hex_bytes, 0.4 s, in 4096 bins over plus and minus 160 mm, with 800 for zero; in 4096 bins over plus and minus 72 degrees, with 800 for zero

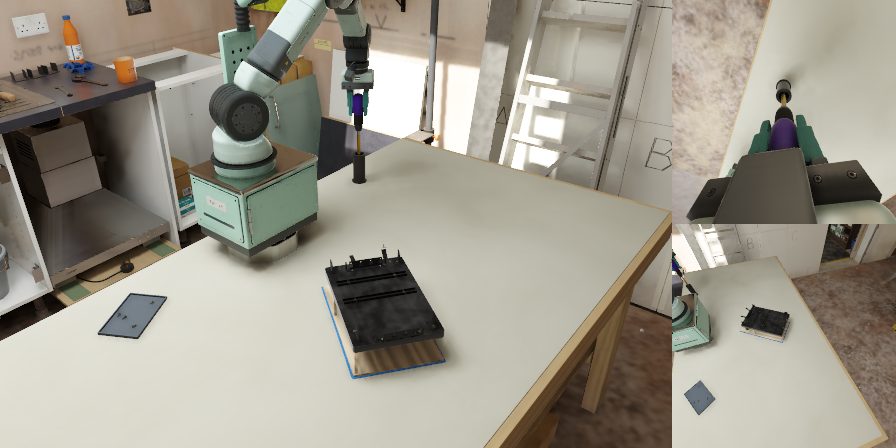R 49 601 1740, 0 100 -1, 99 0 -12, 34. Camera 838, -2 50 87, 100 3 0

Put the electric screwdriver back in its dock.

8078069C3800800800BD3
